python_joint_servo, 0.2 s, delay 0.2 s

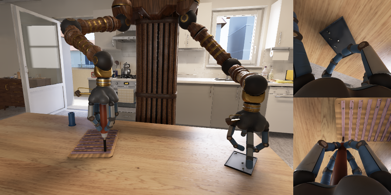R joints 25 77 -113 80 77 -64 -87, 731 -92 137, 5 -1 -100, -85 52 -5, 22, tips 0 -20 179, 21 0 178, 1 21 177, -21 1 177. L joints 70 44 -82 77 43 -86 82, 643 511 50, 0 0 -100, -23 -97 0, 5, tips 0 12 163, 145 0 158, 0 -12 163, -146 0 157. Torso joints 496. Base. Camera 1362 241 408, -96 -21 -20, -22 98 1
right.servo_j([0.440, 1.350, -1.976, 1.401, 1.345, -1.123, -1.527])
right.gripper.move(0.022)
right.move_thumb(0.000, -0.020, 0.179)
right.move_index(0.021, 0.000, 0.178)
right.move_middle(0.001, 0.021, 0.177)
right.move_ring(-0.021, 0.001, 0.177)
left.servo_j([1.218, 0.766, -1.438, 1.344, 0.758, -1.493, 1.433])
left.gripper.move(0.005)
left.move_thumb(0.000, 0.012, 0.163)
left.move_index(0.145, 0.000, 0.158)
left.move_middle(0.000, -0.012, 0.163)
left.move_ring(-0.146, 0.000, 0.157)
torso.move(0.496)
base.move(0.000, 0.000, 0.000)

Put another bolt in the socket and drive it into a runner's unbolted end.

right.servo_j([0.438, 1.341, -1.980, 1.394, 1.335, -1.117, -1.525])
right.gripper.move(0.007)
right.move_thumb(0.000, 0.008, 0.161)
right.move_index(-0.020, 0.001, 0.147)
right.move_middle(0.001, -0.021, 0.144)
right.move_ring(0.018, -0.001, 0.148)
left.servo_j([1.202, 0.794, -1.463, 1.318, 0.793, -1.467, 1.319])
left.move_index(0.146, 0.000, 0.158)
left.move_middle(0.000, -0.012, 0.162)
torso.move(0.495)
